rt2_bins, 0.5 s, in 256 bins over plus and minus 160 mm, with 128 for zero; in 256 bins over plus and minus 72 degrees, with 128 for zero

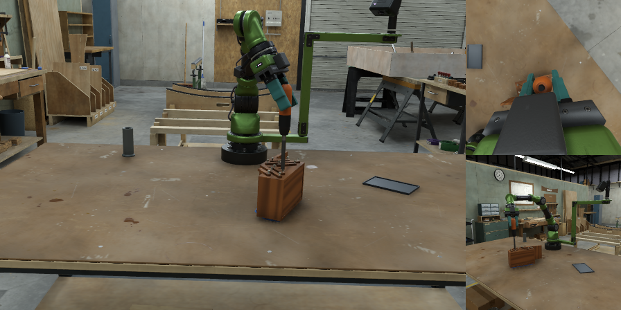R 551 91 298, 25 47 -84, 89 -46 1, 34. Camera 1688 -30 473, -97 -1 -26, -1 100 3

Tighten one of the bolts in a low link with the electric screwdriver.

0 127 129 127 128 128 128 255
